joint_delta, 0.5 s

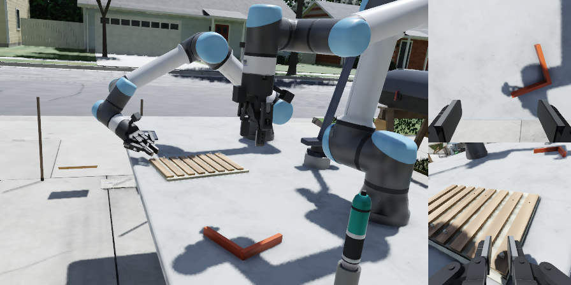R joints 2 53 67 63 43 34, 646 -92 50, -60 71 -37, 79 59 -14, 19. L joints -16 -11 117 106 90 -15, 480 399 231, 0 0 -100, -1 100 0, 85. Camera 846 1185 443, -31 -91 -26, -95 31 7

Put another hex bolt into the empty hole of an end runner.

R440362633650625523513 L500500500500500500501
